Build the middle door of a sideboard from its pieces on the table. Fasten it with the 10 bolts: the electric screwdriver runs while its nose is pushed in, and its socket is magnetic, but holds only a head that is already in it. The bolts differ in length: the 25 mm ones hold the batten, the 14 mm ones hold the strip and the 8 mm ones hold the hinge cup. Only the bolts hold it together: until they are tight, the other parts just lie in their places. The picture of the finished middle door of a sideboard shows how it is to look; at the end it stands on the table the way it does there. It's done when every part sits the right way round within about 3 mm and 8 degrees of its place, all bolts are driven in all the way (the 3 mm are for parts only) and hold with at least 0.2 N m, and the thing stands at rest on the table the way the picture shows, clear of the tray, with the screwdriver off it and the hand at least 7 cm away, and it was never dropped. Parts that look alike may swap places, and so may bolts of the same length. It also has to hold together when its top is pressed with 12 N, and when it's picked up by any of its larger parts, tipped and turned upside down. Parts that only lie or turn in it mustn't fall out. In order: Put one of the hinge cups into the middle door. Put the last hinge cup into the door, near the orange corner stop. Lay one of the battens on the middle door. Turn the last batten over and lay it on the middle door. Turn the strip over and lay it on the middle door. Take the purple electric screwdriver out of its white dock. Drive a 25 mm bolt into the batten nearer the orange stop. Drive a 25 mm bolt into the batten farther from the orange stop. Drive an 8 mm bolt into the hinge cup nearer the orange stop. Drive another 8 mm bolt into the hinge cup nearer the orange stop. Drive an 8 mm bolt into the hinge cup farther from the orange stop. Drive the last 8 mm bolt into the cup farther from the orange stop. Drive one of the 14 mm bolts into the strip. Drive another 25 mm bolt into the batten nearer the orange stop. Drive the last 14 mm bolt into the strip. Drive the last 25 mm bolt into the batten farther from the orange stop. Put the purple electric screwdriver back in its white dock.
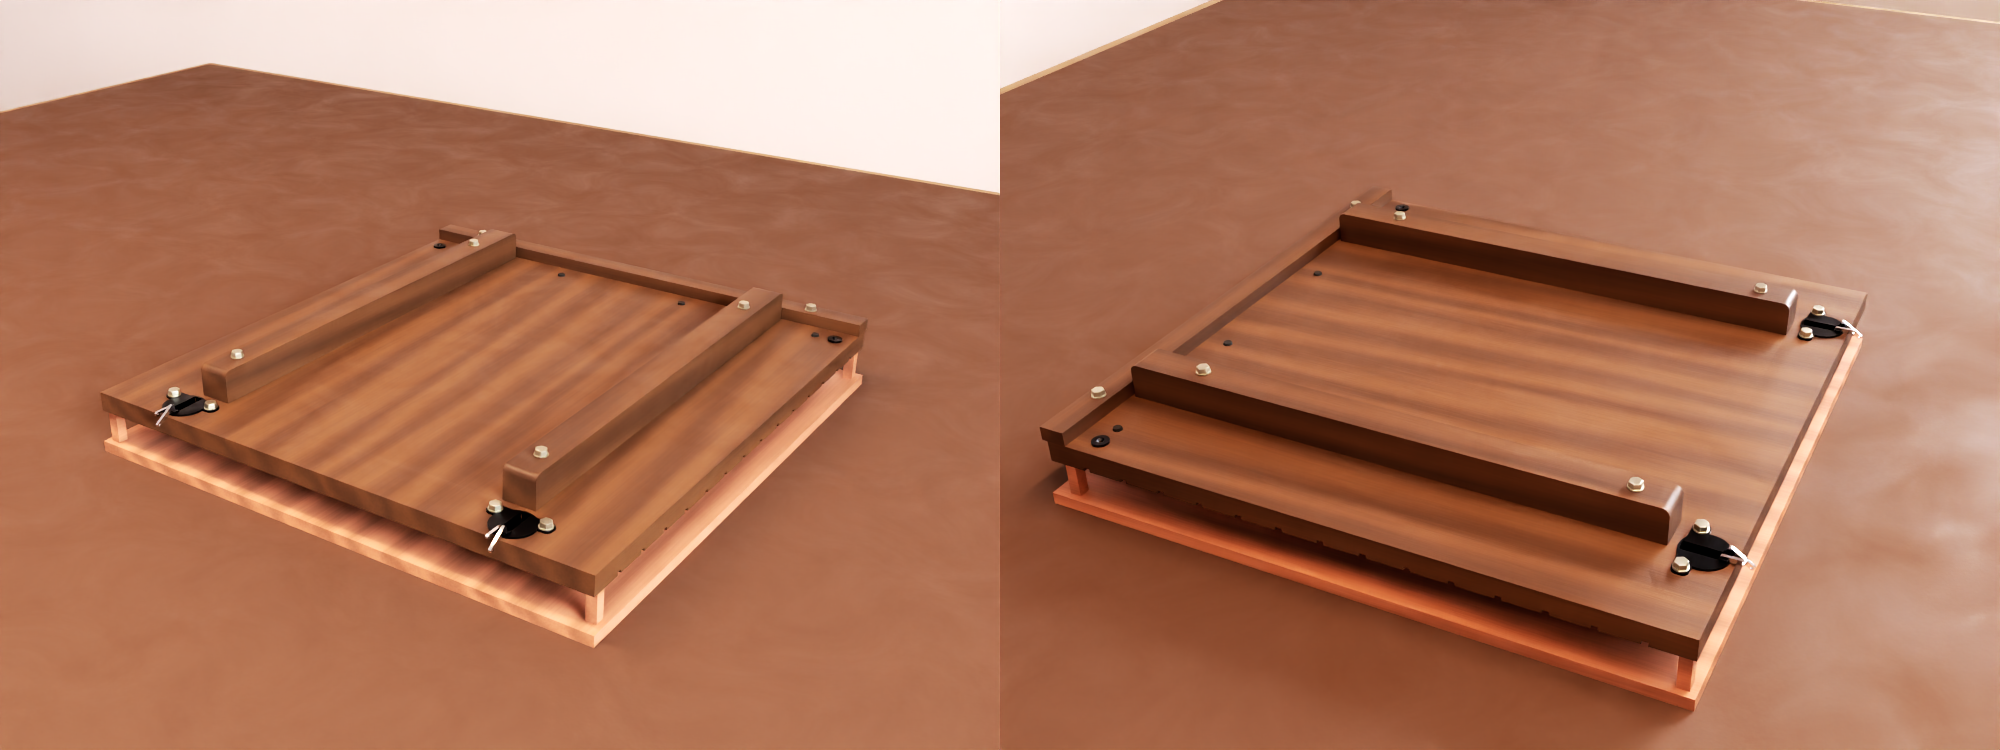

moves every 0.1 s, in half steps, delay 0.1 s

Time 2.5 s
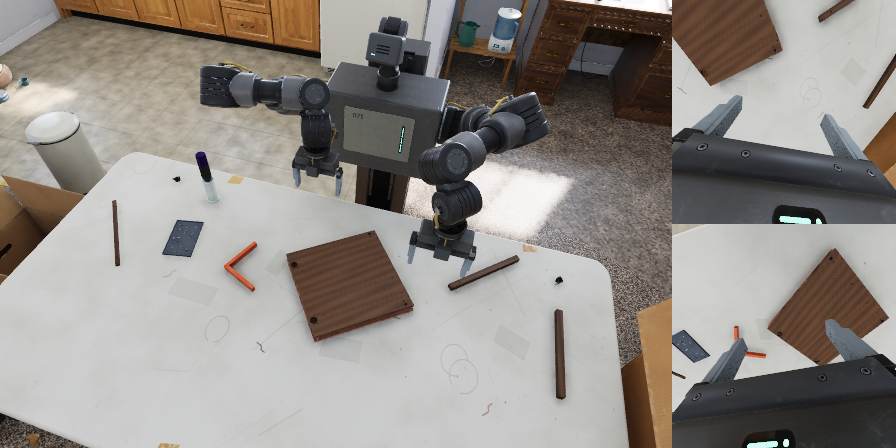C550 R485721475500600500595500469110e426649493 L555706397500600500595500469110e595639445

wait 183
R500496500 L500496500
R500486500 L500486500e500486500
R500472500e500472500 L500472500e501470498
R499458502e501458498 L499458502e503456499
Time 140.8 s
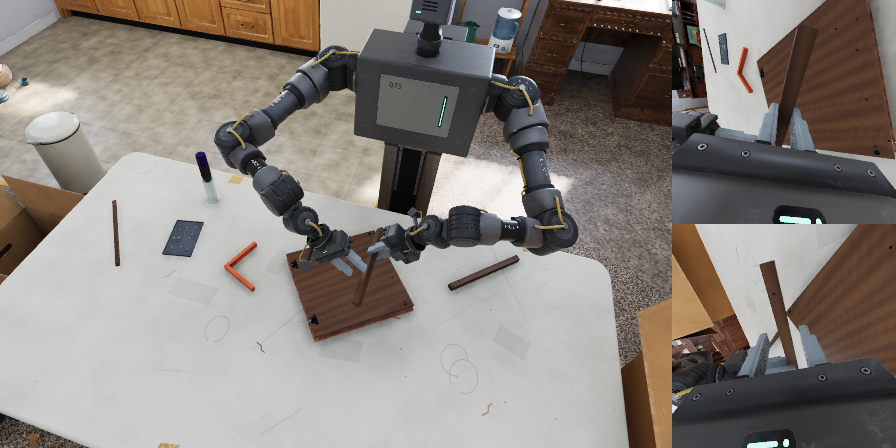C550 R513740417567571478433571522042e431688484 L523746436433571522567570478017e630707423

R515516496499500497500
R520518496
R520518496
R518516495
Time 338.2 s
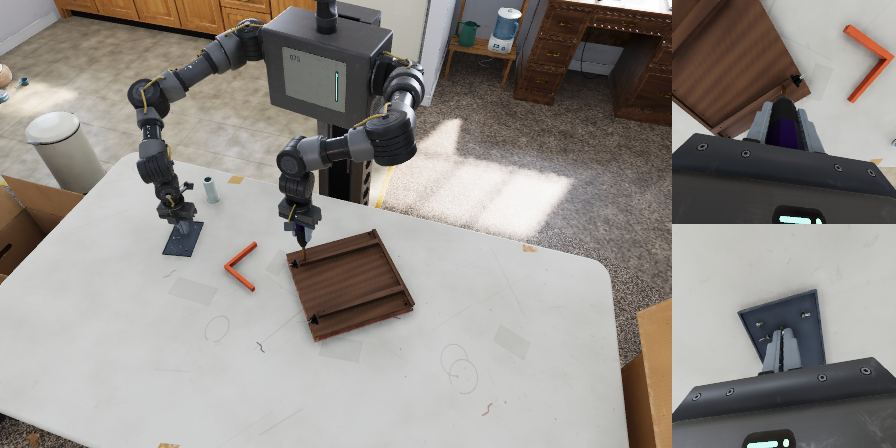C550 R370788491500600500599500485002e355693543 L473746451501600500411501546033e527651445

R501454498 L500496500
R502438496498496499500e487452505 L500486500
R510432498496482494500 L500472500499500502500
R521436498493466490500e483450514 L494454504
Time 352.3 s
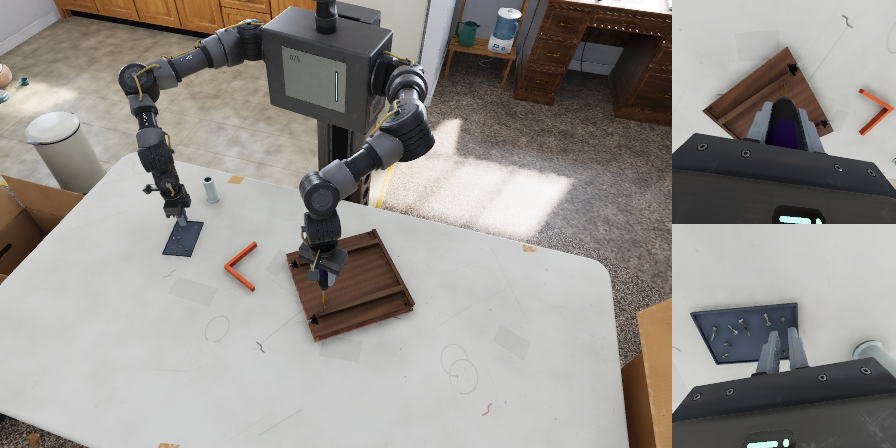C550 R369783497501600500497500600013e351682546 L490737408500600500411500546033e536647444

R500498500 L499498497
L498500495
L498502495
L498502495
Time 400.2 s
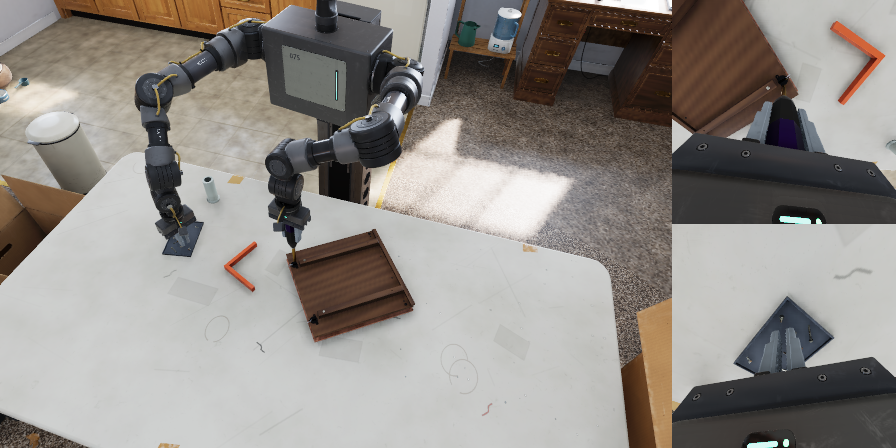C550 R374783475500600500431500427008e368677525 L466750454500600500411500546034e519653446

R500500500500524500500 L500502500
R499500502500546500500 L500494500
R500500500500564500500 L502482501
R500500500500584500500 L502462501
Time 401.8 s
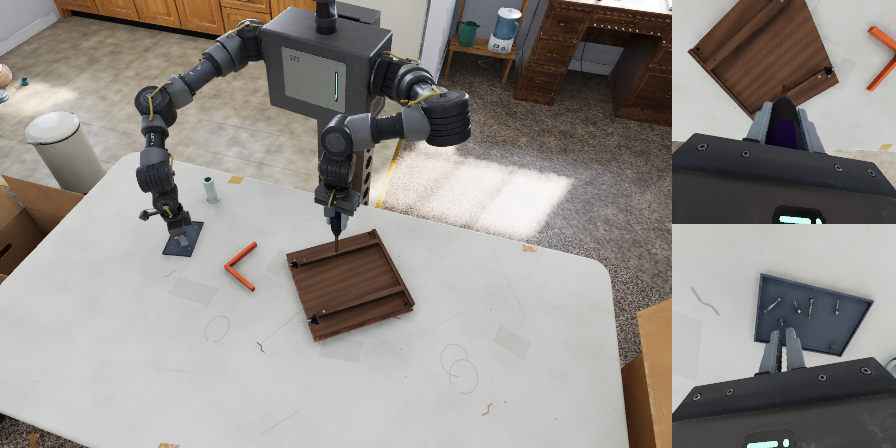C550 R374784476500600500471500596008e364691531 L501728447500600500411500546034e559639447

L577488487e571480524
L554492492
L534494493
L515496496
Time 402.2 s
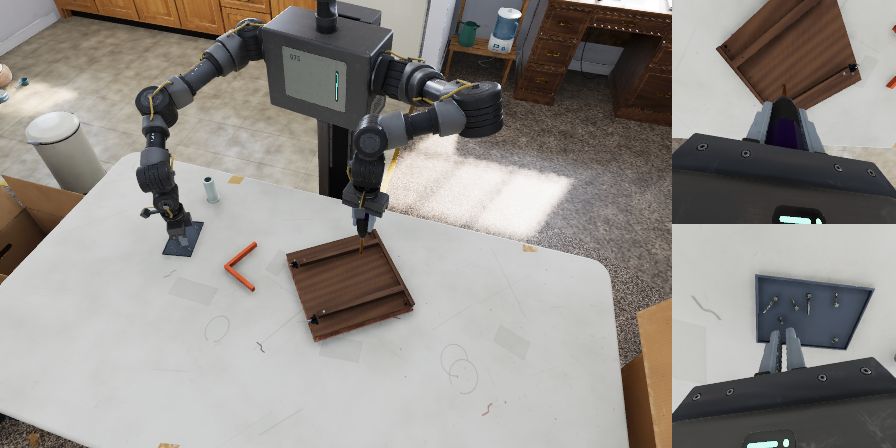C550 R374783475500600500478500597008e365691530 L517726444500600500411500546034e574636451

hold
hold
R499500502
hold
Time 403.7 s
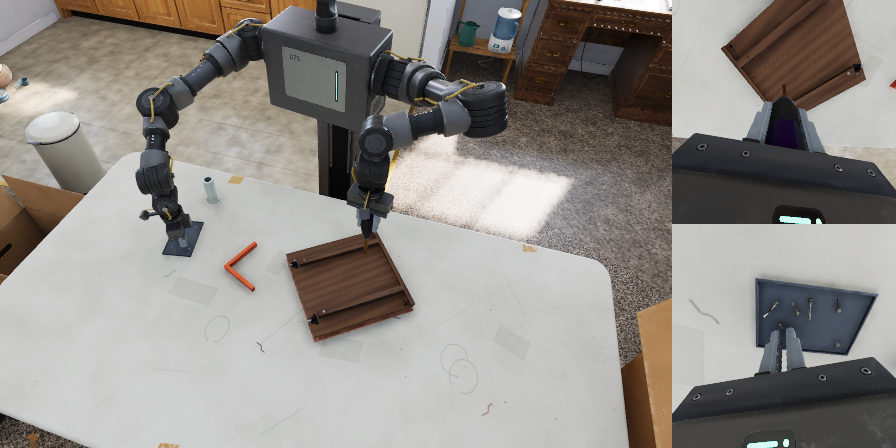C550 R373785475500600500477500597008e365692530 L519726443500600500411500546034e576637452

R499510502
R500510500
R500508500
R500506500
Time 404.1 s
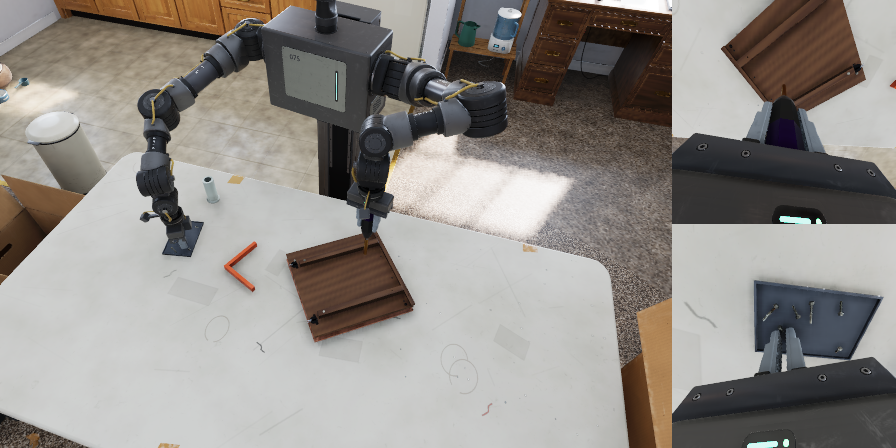C550 R373787475500600500477500597008e366693530 L519726443500600500411500546034e576637452

R500506500
R500504500
R500500500
hold
hold
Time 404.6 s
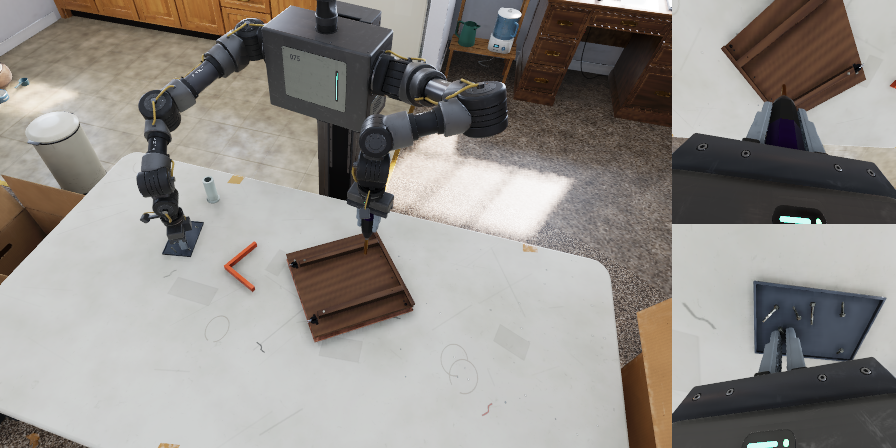C550 R373788475500600500477500597008e366694530 L519726443500600500411500546034e576637452

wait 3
R499500502500500500497
hold
hold
R502500501
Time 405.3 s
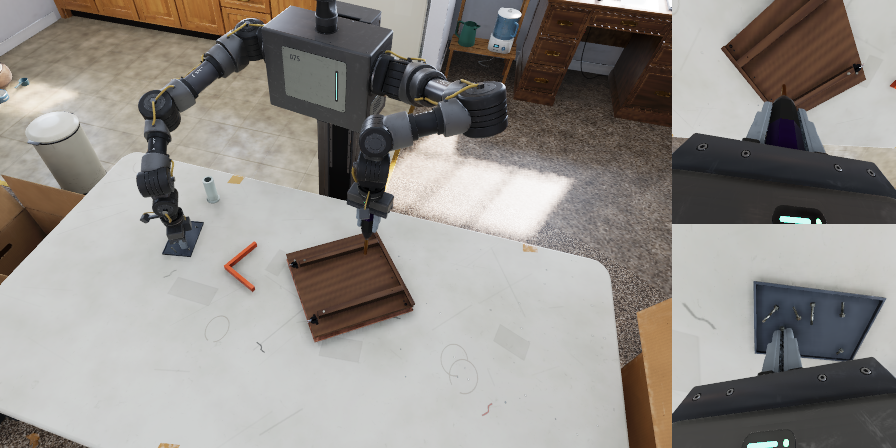C550 R373788475500600500477500597003e366694530 L519726443500600500411500546034e576637452

hold
R500500500500500500497
hold
hold
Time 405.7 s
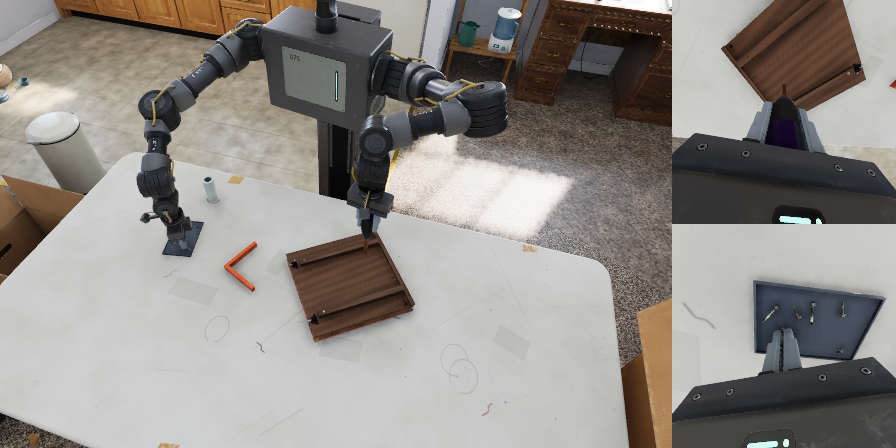C550 R373788475500600500477500597002e366694530 L519726443500600500411500546034e576637452

R499500502500500500506
hold
hold
hold
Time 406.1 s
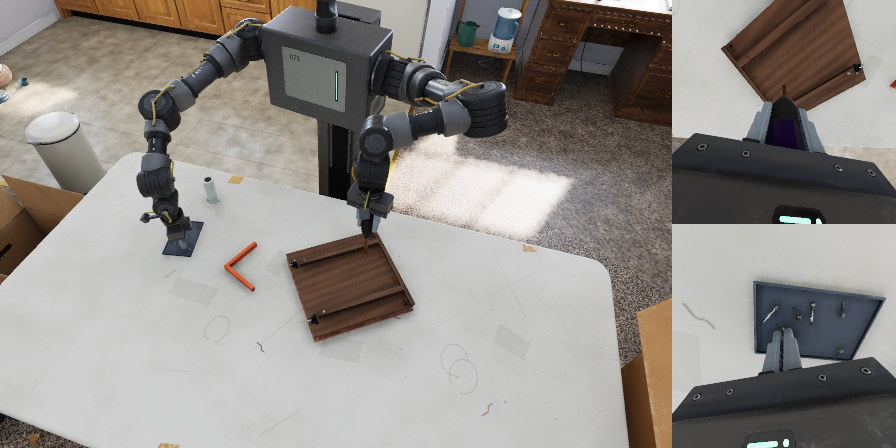C550 R373788475500600500477500597002e366694530 L519726443500600500411500546034e576637452

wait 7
R500498500 L499496502
R500488500 L489496506
R502474501 L477496512
R500452500 L459494518
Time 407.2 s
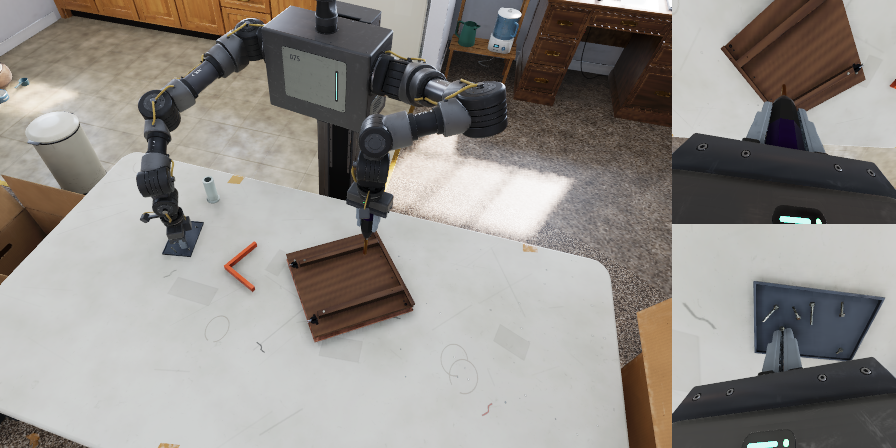C550 R373787475500600500477500597002e366693530 L519725444500600500411500546034e575636452

R502436501499496497500e481454507 L442490526
R513430501494484493500e474440513 L422490535
R527434504491470487500e468438521 L409490540
R548452505483450479500 L404488542
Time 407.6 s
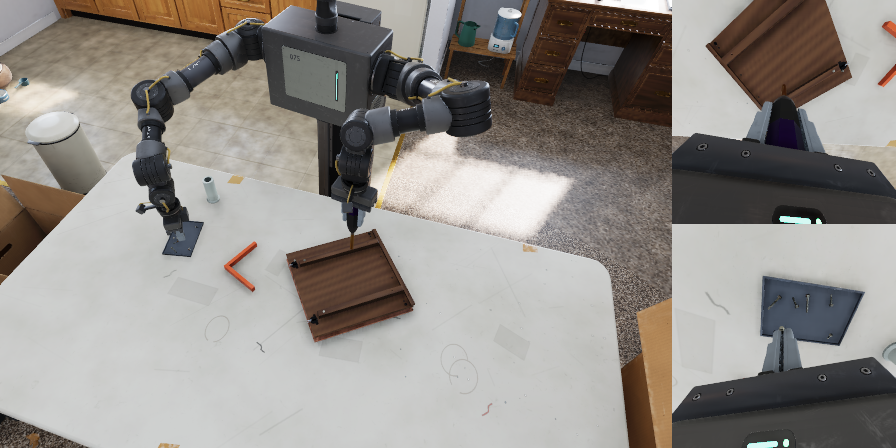C550 R374775475502600498472502596002e362685532 L507724448500600500411500546034e564634449

R566470504474432470500 L404488542
R578480503464420468500 L406488543e404484507
R584484503455414468500 L407490541
R591486504447414471500 L409488540
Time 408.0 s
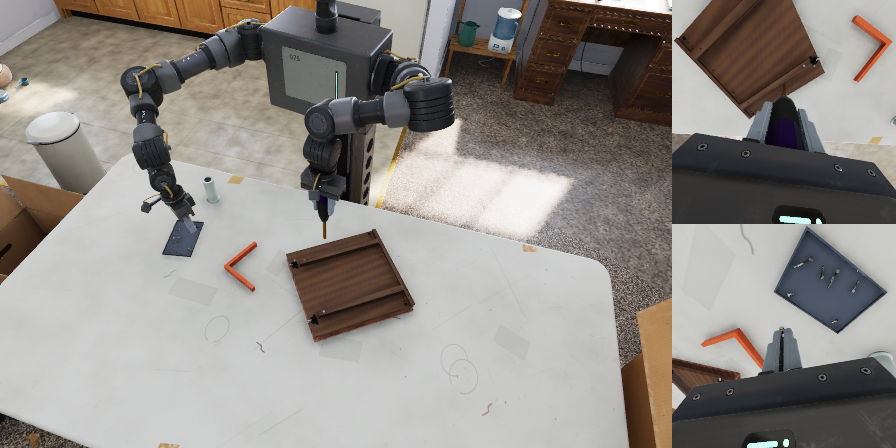C550 R386768476523596487436525572002e354681540 L487723457501600500411501546034e543631449

R588486505439418474500 L412488539
R589486503433422478500 L410486538
R589484503427426482500 L406486538e409492531
R588482505422432484500 L404488542
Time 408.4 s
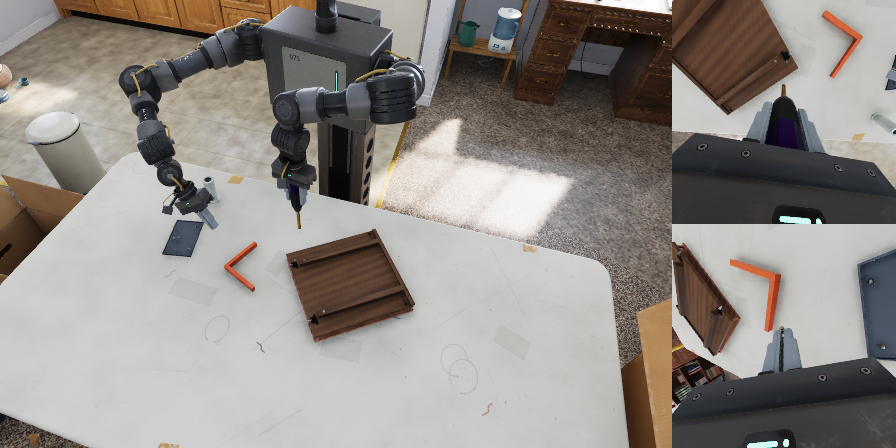C550 R405765477552581472417556508002e349687551 L468721465501600500411501546034e524630453

R585480506416438486500 L406488543
R583480505410446490500 L408488542
R583482505407452491500 L414492538
R576482506411462492500 L433500531e438502540
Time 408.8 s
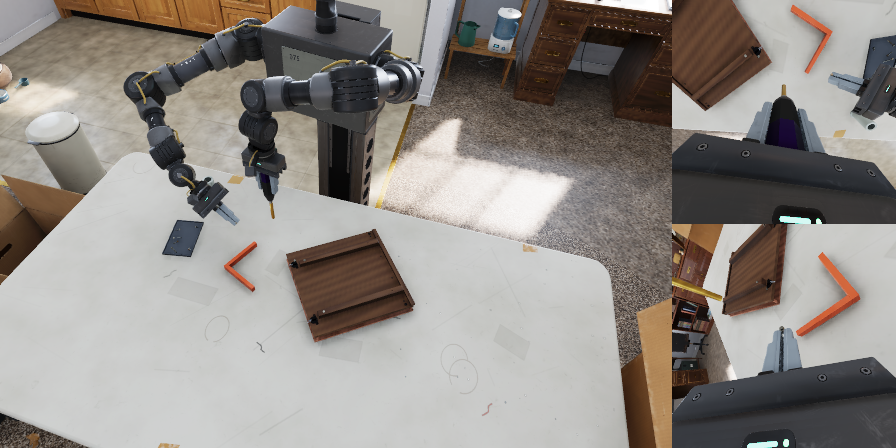C550 R423761478574555461434547441002e348697559 L448718473501600500411501546034e505629461

R566484506421470495500 L452504522
R548490505442482498500 L473506512
R531494503461490498500 L489508506
R514496502481496498500 L497506501
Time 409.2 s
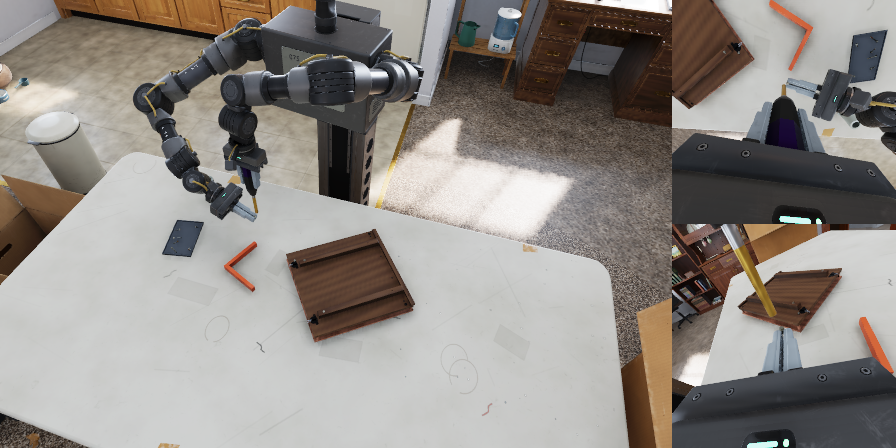C550 R436758479585528456452507412002e351708561 L436719478501600500411501546034e494631467

R504498500494498499500 L500500500
hold
hold
hold
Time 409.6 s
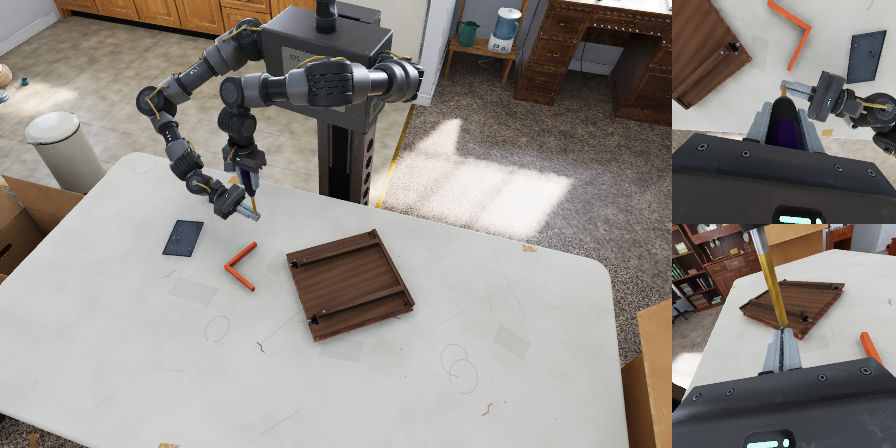C550 R438757479586524456454500411002e351709561 L436720478500600500411500546034e494631467

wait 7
L502498501
L504500502
L505500502
L507502503
L507504503
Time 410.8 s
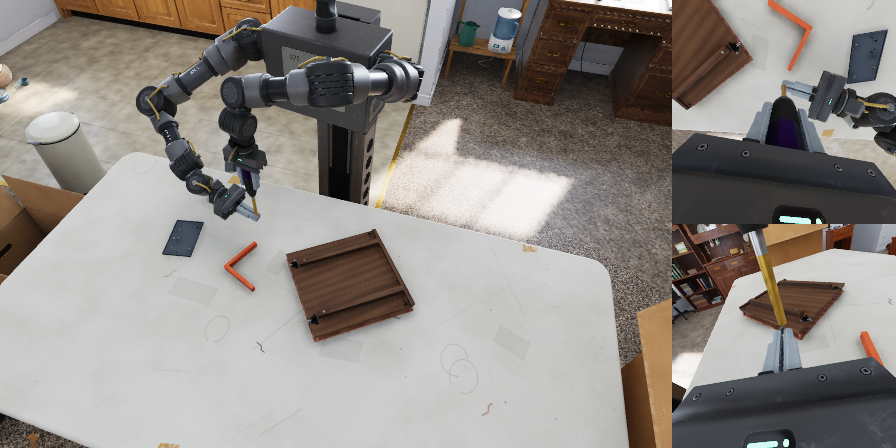C550 R438757479586524456454500411002e351709561 L436721479500600500411500546034e494632467

L505506502
L502508501
R502500501498500495500 L502510501
R502498501494500489500 L502510501
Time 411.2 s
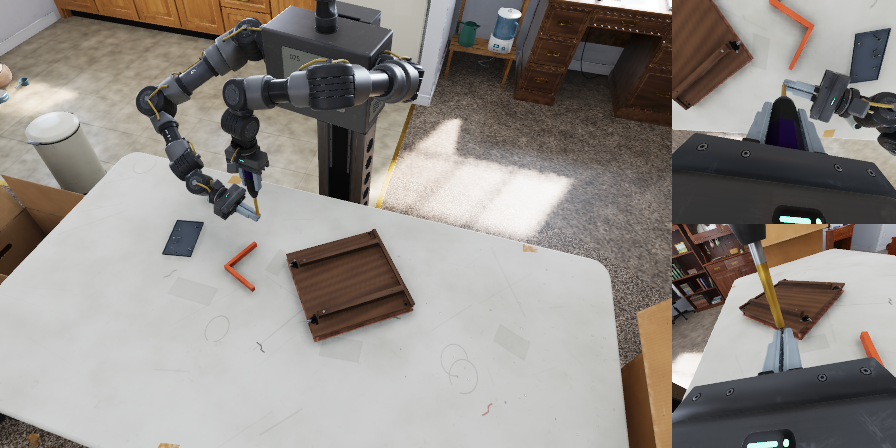C550 R438757479586524456454500411002e351709561 L437722479500600500411500546034e494633466

R504498500489500482500 L502508501
R503494497487500476500 L500508500
R503494499488500477500 L500508500
R503494499491500485500 L500508500
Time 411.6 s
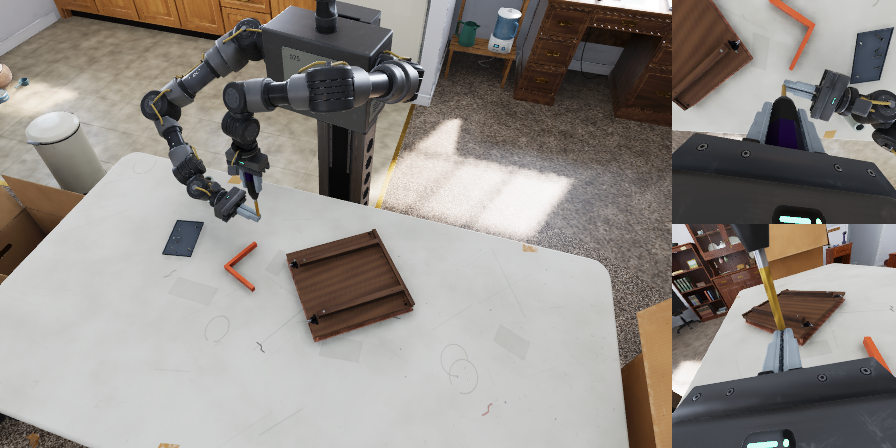C550 R438758479588512455454500411003e354715563 L437724479500600500411501546034e494634466

R503494499495500491506
hold
L501504503
R502494501498500499500
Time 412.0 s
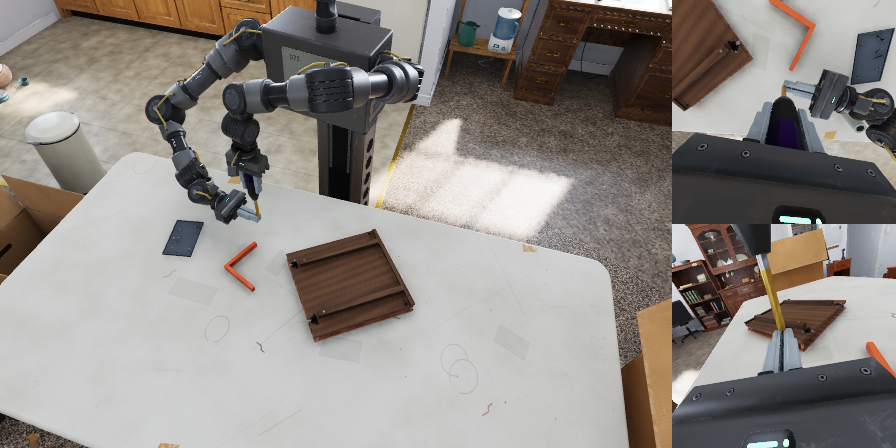C550 R438758479589504454454501411003e355719564 L437725479500600500411501546033e494634466

R500496500
R500496500 L501502503
L501498503
L502494501
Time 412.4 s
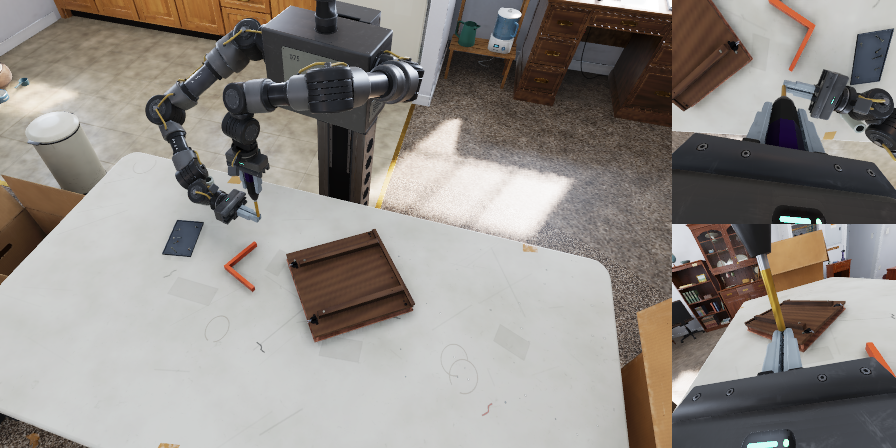C550 R438758479589504454454500411003e355719564 L437725479500600499411501546033e494634466

L502494501
L502496501
L502496501
hold
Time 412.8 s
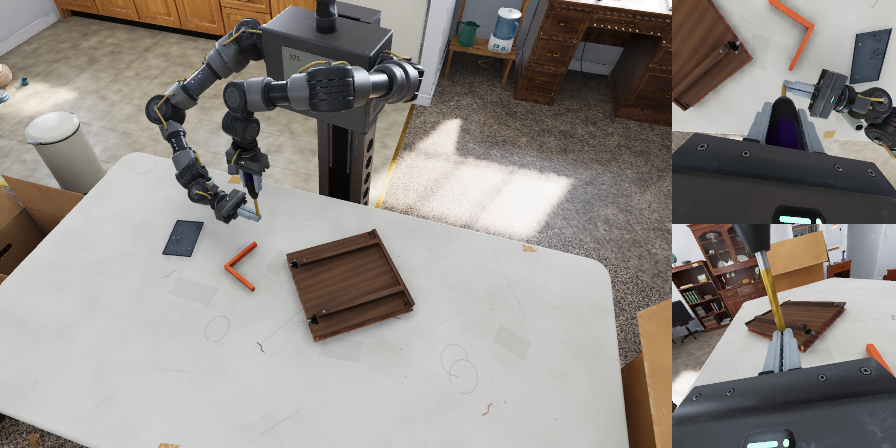C550 R438757479589503454454500411002e355719564 L437724479500600499411500546033e494633466

hold
hold
hold
hold
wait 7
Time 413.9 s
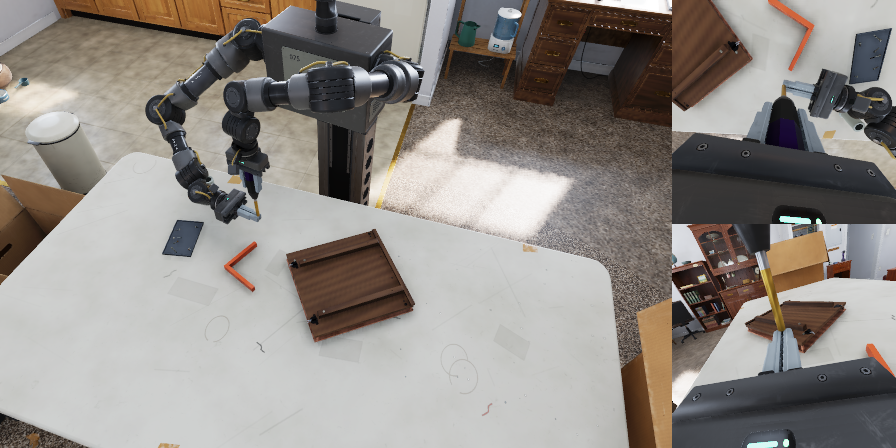C550 R438757479589503454454500411002e355719564 L437724479500600499411500546033e494633466

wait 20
R500500500500500500515
R500500500500500500512
hold
hold
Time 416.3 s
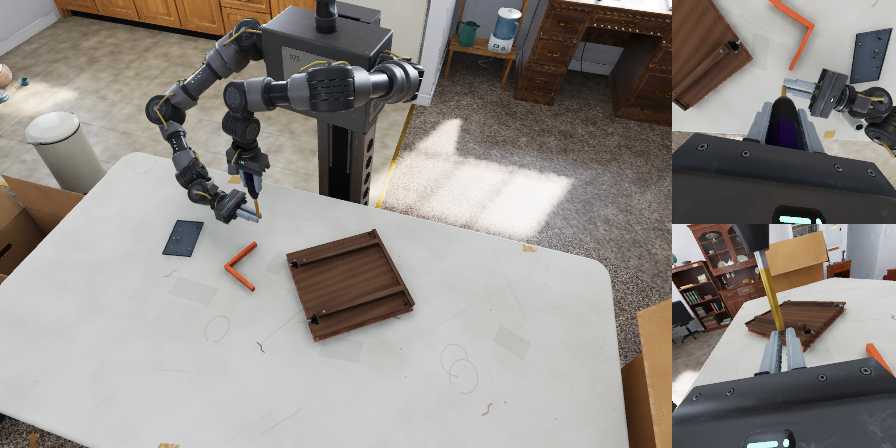C550 R438757479589503454454500411015e356719564 L438724479500600500411500546033e494633466

hold
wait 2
R499500502
R496498505
R487500509503500499500
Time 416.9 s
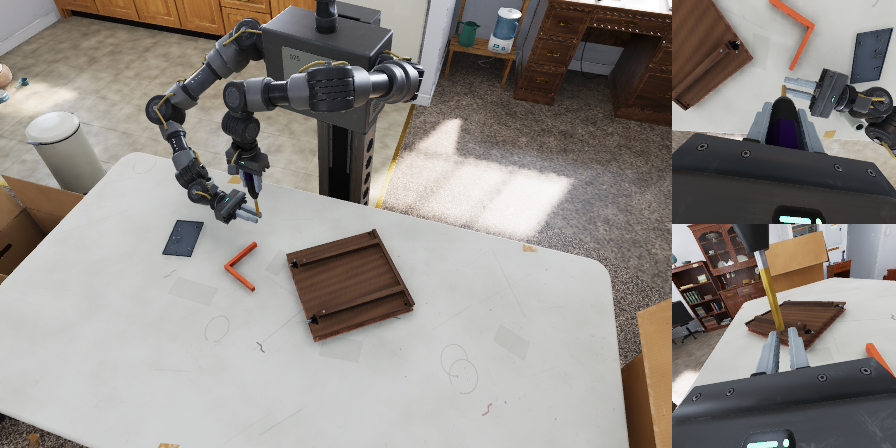C550 R438757479589503454454500411014e355719564 L438724479500600500411500546033e494633466

R477502512511500501497
R464508516529502500507 L508500493
R455512517548506500500 L519502482
R449520516572512500500e468452516 L532508468
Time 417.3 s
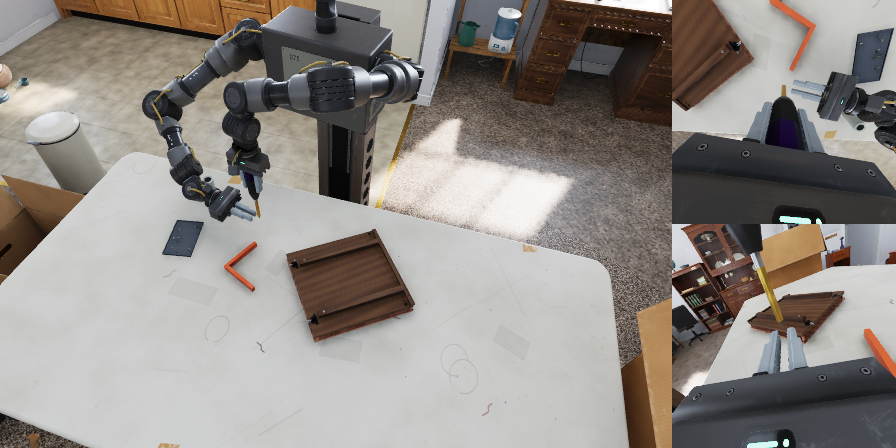C550 R432758482588510454453513413011e353716567 L438724478500600500411501546033e495633466

R448524513589518499500 L543516458
R446528513597526498500 L556528444
R446530513597534500500 L564536437
R447528515591538502500 L566540438e558518460
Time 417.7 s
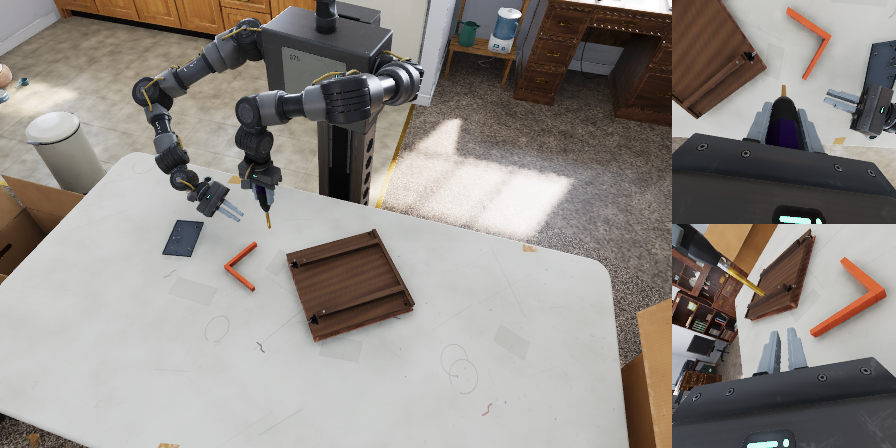C550 R421764484582538456442561445011e347707569 L448729468500600500411500546033e503636459

R449524514586544504500 L562536441
R445524514585552506500 L561536444
R444524516583558507500 L555536446
R442524515579566510500e498466471 L548534454
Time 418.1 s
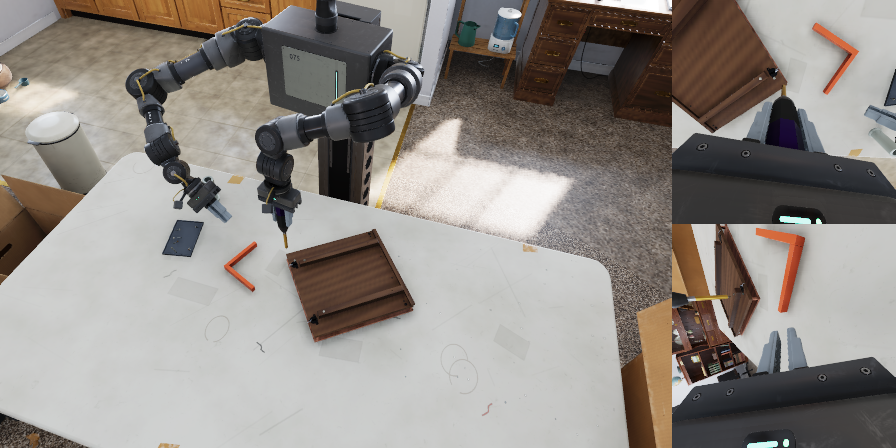C550 R409769487566566464433573512011e345699568 L461737456500600500411500546033e515640451

R442524515575572514500 L539530463
R440524516569576516500 L523520478
R440522516564580518500 L510510492
R440524516558584522500 L503502499
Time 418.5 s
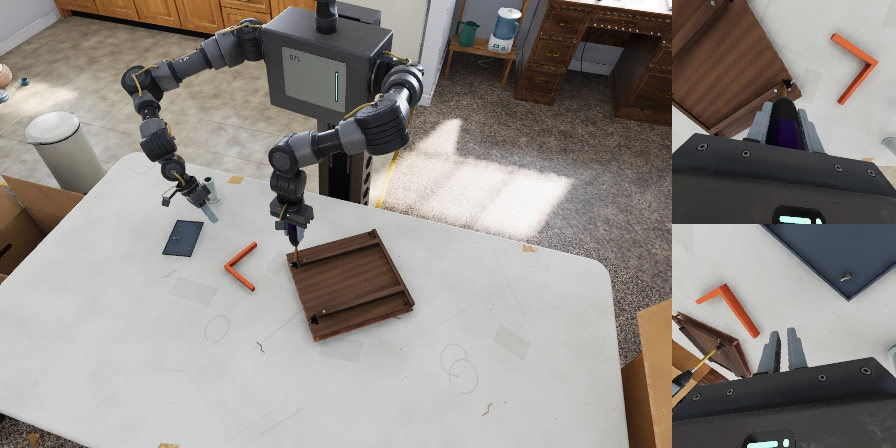C550 R397774491542588476452544576011e345693562 L468743449500600500411500546033e522645448

R440522516550586525500
R444520516540584527500 L500498500
R449520514533578528500e523492449
R459522512526566525500
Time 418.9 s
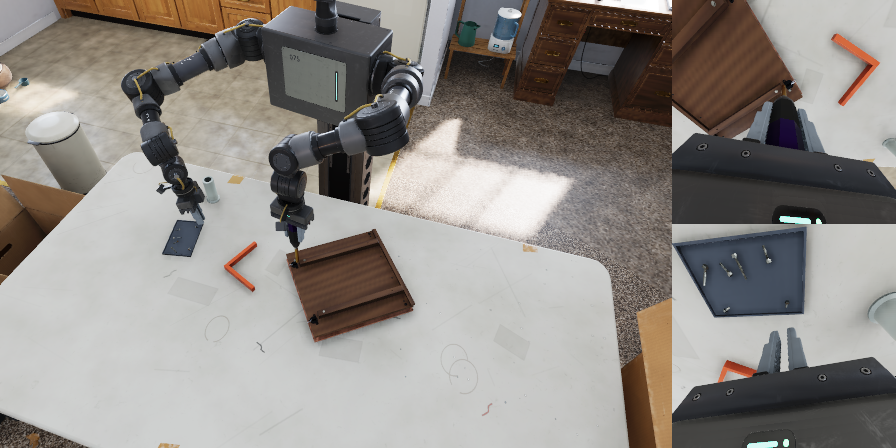C550 R384779494515598491504509600011e348691553 L468744449500600500411501546033e522645447

R467524509519552522500e523496460
R481520507511532514500
R492514503506514507500e510492483
hold
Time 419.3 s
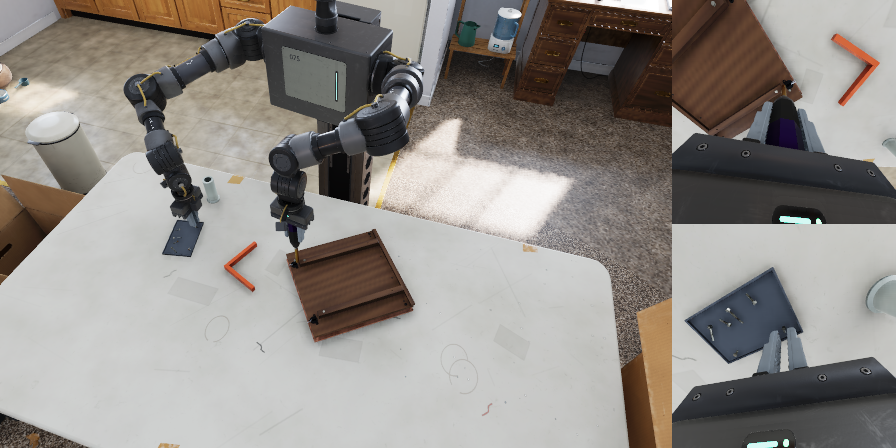C550 R378783496501600500535500594011e352690546 L468744449500600500411500546033e522645447

R500500500
hold
hold
hold
hold
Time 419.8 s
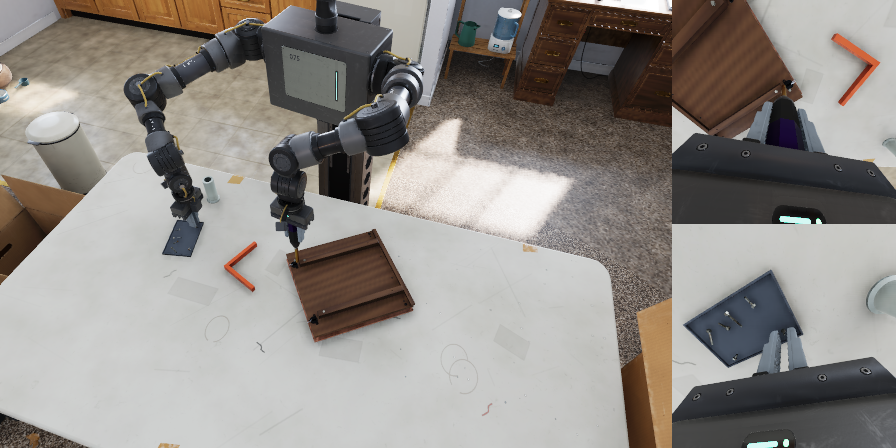C550 R378784496500600500535500594011e353689545 L468744449500600500411500546033e522645447

hold
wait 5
L500498500
L499500497
L497502497
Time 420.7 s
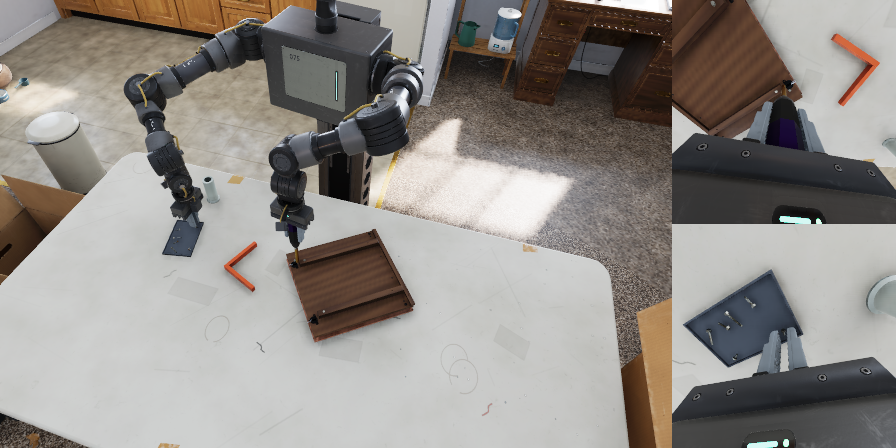C550 R378784496500600500535500594011e353690545 L468744449500600500411500546033e522645447

L498502495
L498504495
L497504497
L498506499
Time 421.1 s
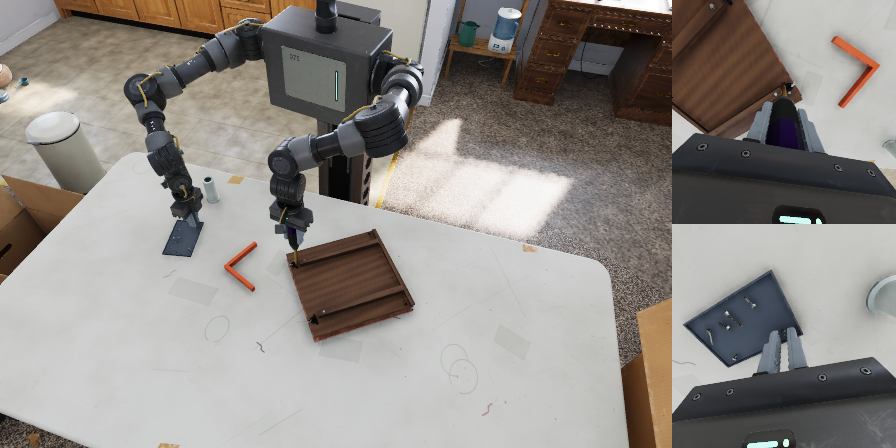C550 R378784496500600500535500594011e353690545 L468745448500600500411500546033e522646447

L500506500
L502508501
L502508501
L502508501
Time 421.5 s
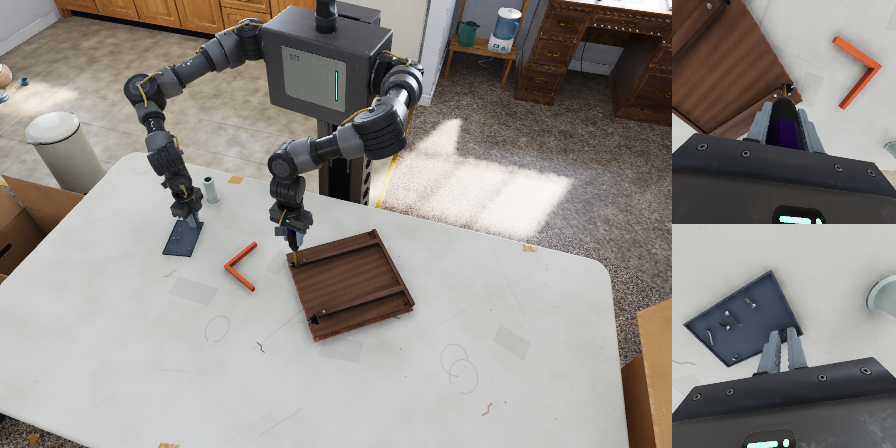C550 R378784496500600500535500594011e353690545 L467747448500600500411500546033e521648447

L500506500
L499506502
L499504502
L500498500
